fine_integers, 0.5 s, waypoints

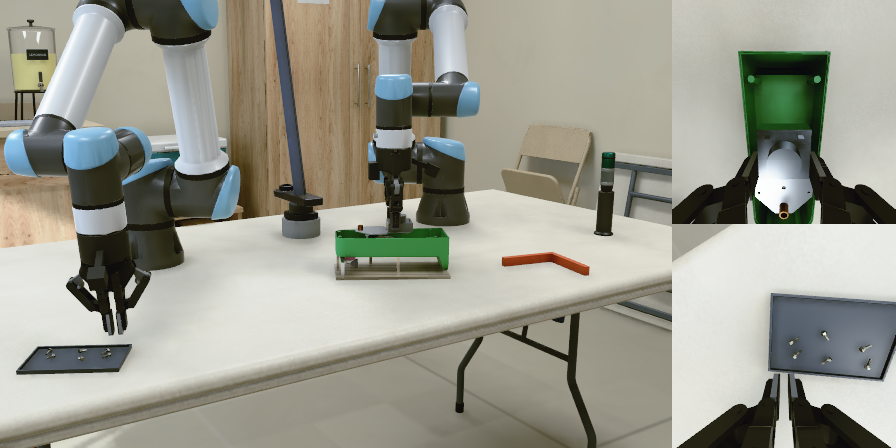R 548 -628 52, -5 8 -100, -40 -91 -5, 8. L 403 8 119, 0 1 -100, 88 -48 0, 50. Camera 1699 -909 452, -84 50 -21, 51 86 0
54814,-62822,5246,-30111,6272,1031,850,40348,799,11930,-26966,-15937,-135,4962

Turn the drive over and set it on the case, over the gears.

55136,-64260,4773,-30569,7435,-50,925,40374,782,12098,-26967,-15936,-155,3989
